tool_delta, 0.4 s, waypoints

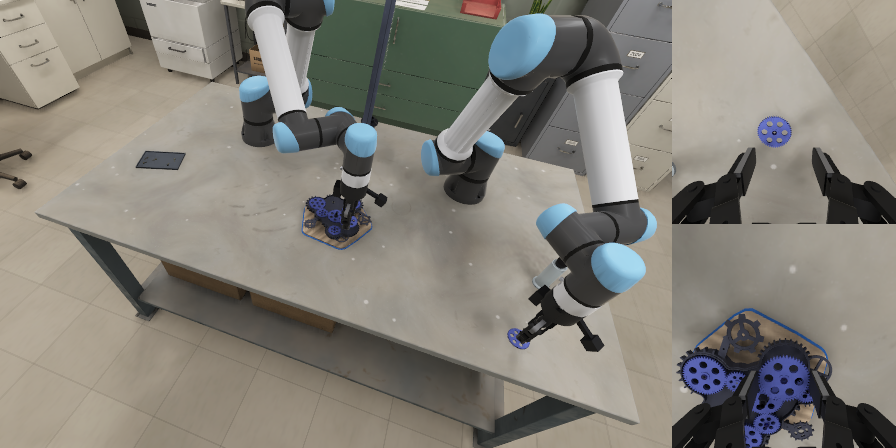R 93 717 666, 0 100 0, -28 0 -96, 55. L 523 712 325, 0 100 1, -84 1 -54, 61. Camera 796, 6 75 66, 100 -7 0

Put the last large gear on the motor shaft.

R502500506500501500494 L549484537500500492500
